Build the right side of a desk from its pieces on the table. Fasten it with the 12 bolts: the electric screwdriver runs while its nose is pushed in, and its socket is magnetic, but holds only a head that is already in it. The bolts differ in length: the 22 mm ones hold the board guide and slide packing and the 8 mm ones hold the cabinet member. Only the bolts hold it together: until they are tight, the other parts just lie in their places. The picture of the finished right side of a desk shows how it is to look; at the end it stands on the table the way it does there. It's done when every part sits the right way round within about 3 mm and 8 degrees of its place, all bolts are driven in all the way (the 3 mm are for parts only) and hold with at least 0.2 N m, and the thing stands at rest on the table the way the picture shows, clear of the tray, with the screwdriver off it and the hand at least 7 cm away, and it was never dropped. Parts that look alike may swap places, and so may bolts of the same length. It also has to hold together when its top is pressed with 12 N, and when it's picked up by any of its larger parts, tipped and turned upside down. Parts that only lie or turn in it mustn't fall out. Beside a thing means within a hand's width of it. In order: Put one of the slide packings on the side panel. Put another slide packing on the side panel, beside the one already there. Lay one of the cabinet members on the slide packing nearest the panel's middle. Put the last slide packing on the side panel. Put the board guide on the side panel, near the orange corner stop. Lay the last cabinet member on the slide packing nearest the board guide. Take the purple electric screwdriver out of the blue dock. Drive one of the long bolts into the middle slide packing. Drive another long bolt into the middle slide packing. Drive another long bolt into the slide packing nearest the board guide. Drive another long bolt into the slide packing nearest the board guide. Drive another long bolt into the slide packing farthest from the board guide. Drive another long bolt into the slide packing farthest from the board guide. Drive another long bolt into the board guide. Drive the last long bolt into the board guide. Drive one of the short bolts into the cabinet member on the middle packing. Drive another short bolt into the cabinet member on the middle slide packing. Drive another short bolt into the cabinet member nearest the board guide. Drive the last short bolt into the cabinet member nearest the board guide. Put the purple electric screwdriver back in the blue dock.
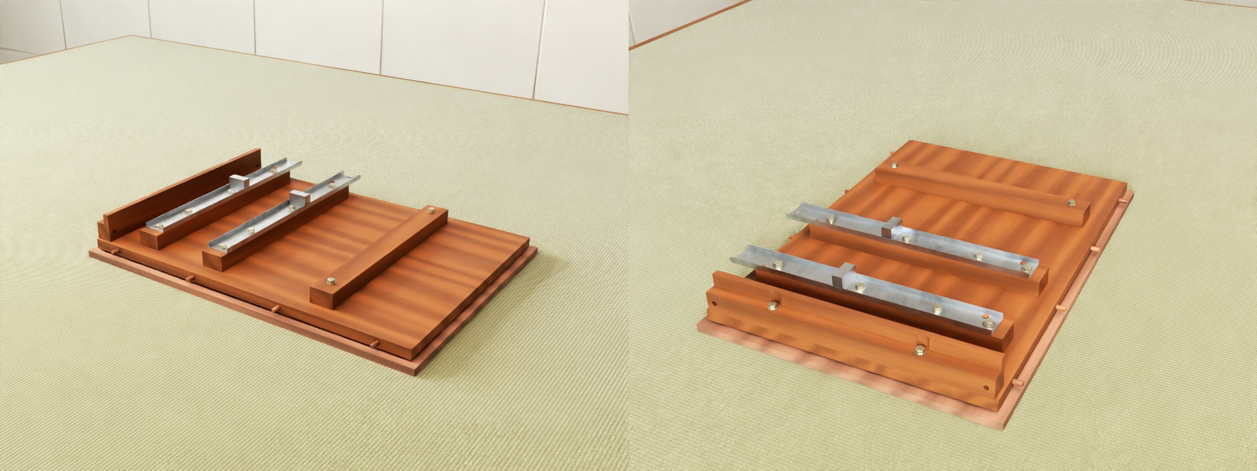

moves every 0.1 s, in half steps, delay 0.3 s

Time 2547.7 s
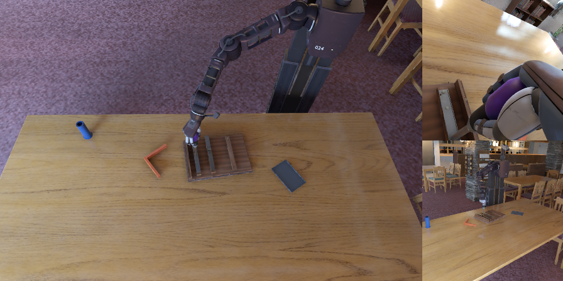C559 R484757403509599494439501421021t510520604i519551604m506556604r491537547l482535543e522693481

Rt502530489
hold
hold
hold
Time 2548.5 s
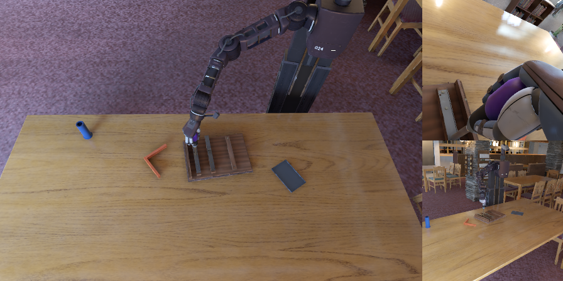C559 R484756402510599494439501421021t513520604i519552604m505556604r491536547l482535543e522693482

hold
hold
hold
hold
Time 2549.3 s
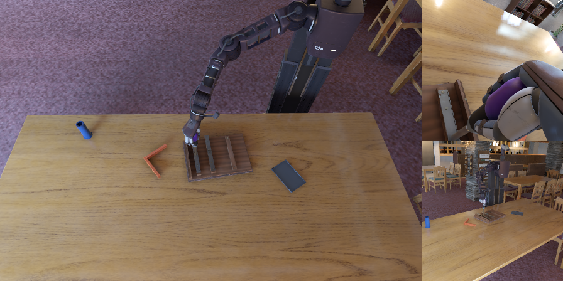C559 R484756402510599494439501421021t513520604i519552604m505556604r491536547l482535543e522693482

R502502500t501500500i500500499m500500499
R502502500t500498500i500503500m500502500
Rt500498500m500503500
hold
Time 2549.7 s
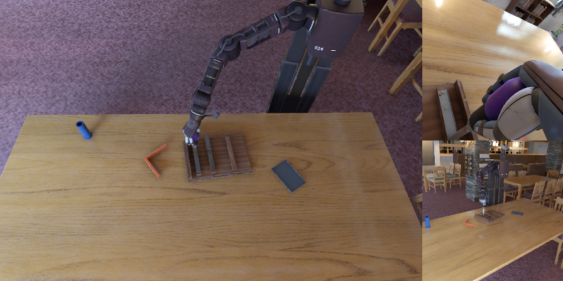C559 R484756402510599494439501421022t512519605i520552604m506556605r491536547l482535543e522692482

Rt500498499i500503500
Ri500505500m500502500r500498504l500499503
Rt500499500i500505501m500502501r500499504
Ri500504501m500502501r501499506l500499505
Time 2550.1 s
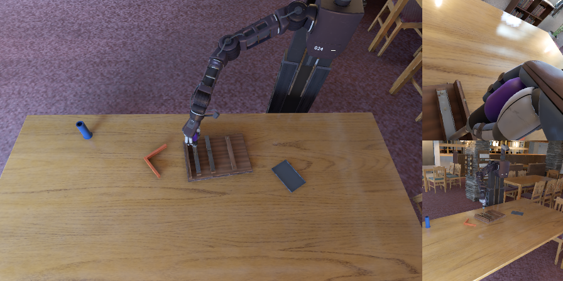C559 R483756402510599494439501421028t513517605i520555604m506559605r491536547l482535543e522692482

Ri500503500m500502500
Ri500502500r501499505
Rr500500506l501499502
Rt500501500r500500506
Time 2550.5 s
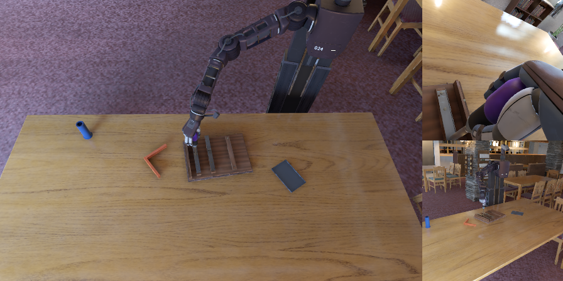C559 R483756402510599494439501421034t512515604i520561605m506561606r491534552l482534547e522692482

R504502500502500500500i500498500m500498500
Rt500504500m500499500r500500499
Rt501510498i500496499m499496499l500500499
Rt501516497i499494499m499494498r500500497l500500498
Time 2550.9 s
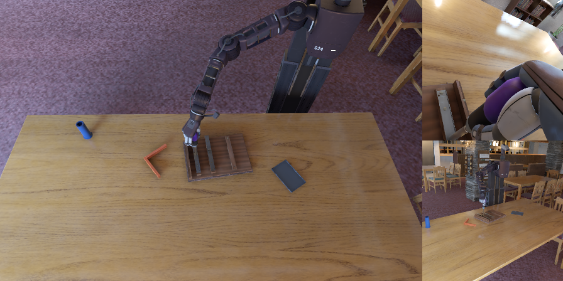C559 R483756402509599494439501421035t513515604i520562605m506562605r492534558l482533549e522692482

hold
Rr500500497l501500498
Rt501515496i500498499m500497499l501500498
Rr500500497
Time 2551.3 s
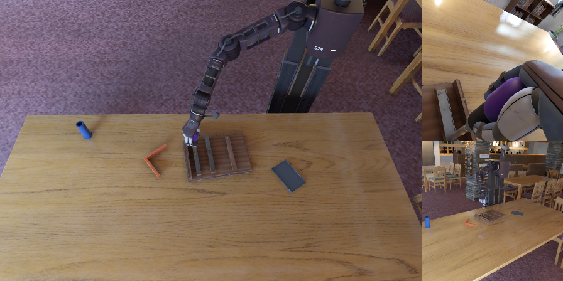C559 R483756402509599495439502421025t513519604i519557604m505557604r492534556l482533548e522692482

Rt501518495i500495499m500494499l500500498
R502502498498500502500r500500498
Rr500500498l500500498
Rr500500498l500501499
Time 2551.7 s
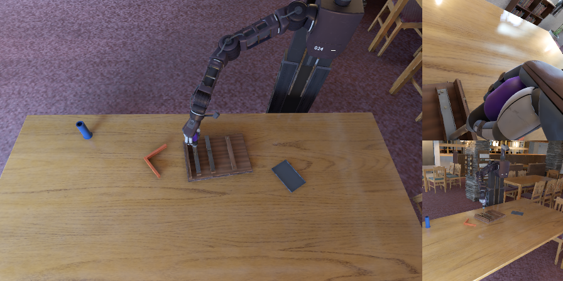C559 R484756403510599495439502421023t513520604i519555604m505557603r492534553l483533546e522692482

Rr500500498l500501499
Ri500497499r500500498
Rr500500498l500501499
Rr500500498
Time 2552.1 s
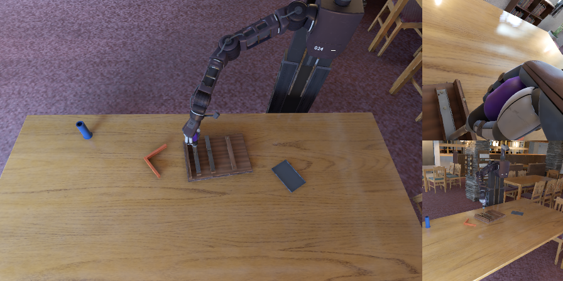C559 R483756402509599495439501421023t513520604i519554604m505556604r492534551l482533544e522692482

Rr500500498
Rr500501498l500501500
R504504500
R502504498500496500500
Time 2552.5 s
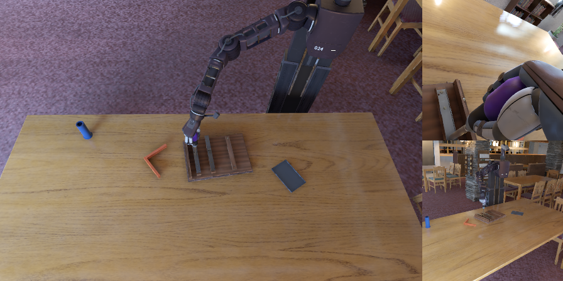C559 R483756402509599495439501421023t513520604i520554604m505556604r492534549l482534543e522692482

R502502498500492500500r499501499
R504500500498484502500
R506496502498478502500
R502494502498476500500
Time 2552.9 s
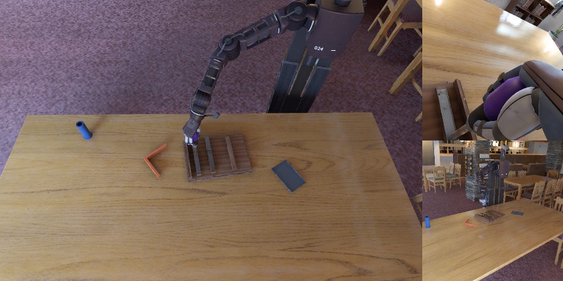C559 R483756402510599495440502420023t513520604i520554604m505556604r492535548l482535543e522692481

R502492498500480500500
R502490496500494500500
R506486498498508502500m500494498
R504482500498516502500
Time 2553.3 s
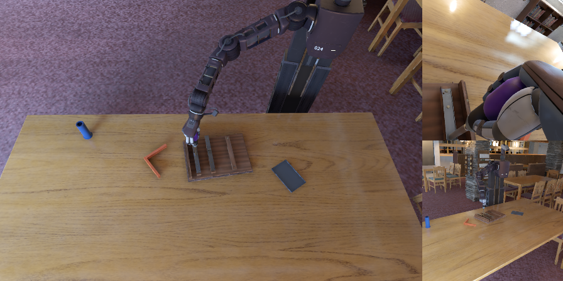C559 R483755403510599496451502413023t514520604i520554604m505556604r491536547l482535543e522693481

R504480502498516502500
R502486504498510500500t500517495
Ri499496499m500493497
hold
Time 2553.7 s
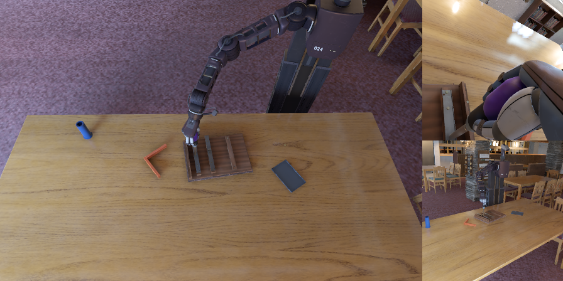C559 R484754402510599496447501415022t514521604i520555604m505556604r491536547l482535543e522691482

R502496500
hold
hold
hold
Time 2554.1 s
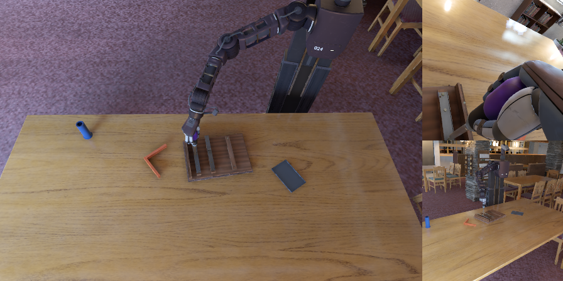C559 R483753402510599495445501417022t514521604i520555604m505556604r491536547l482535543e521691483

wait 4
Rt499517495
hold
Rt500517495
hold
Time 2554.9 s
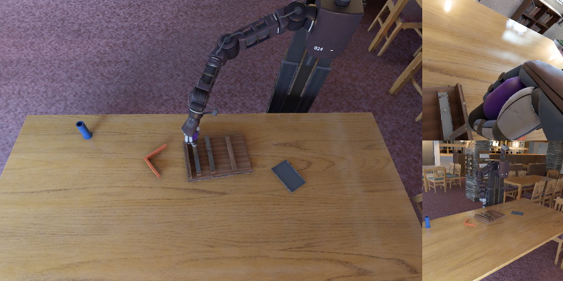C559 R483753402510599495445501417022t513521604i520555604m505557604r491536547l482535543e521691483

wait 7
Rm500492497
hold
hold
hold
hold
hold
hold
Rt501517495
hold
hold
hold
hold
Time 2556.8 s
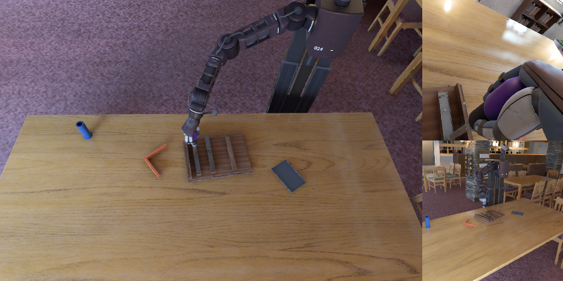C559 R483753402510599495445501417022t513521604i520555604m505557604r491536547l482535543e521691483

hold
hold
hold
hold
hold
hold
hold
Rm500492496
hold
hold
Rm500492497
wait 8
Rt502517496
Ri499496500
hold
Rt500516495
hold
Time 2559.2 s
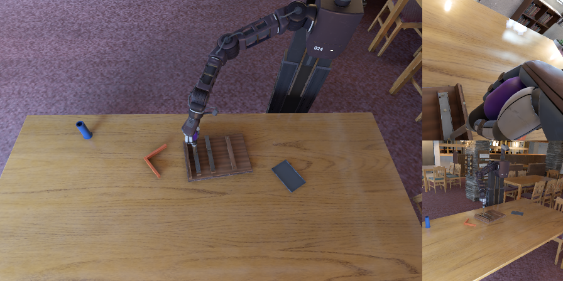C559 R483753402510599495445501417022t514521604i520555604m505557604r491536547l482535543e521691483

hold
hold
hold
hold
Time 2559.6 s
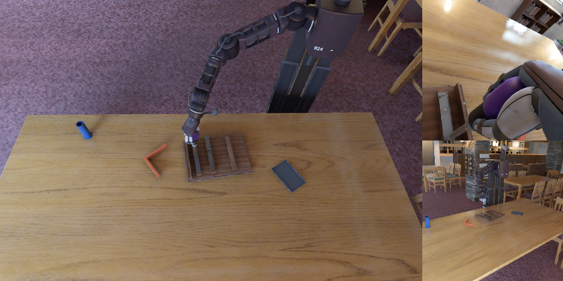C559 R483753402510599495445501417022t514521605i519555605m505557604r491536547l482535543e521691483

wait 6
Rt500516495
hold
hold
Ri499496498
hold
hold
Rt500516495
hold
hold
Ri500496499
hold
hold
hold
hold
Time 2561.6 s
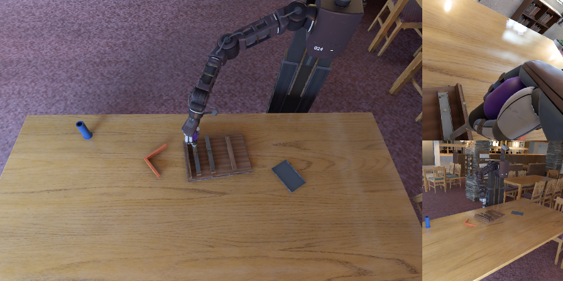C559 R483753402510599495445501417022t514521604i519555604m505557604r491536547l482535543e521691483

hold
Rt499516495
hold
hold
Rt500516495
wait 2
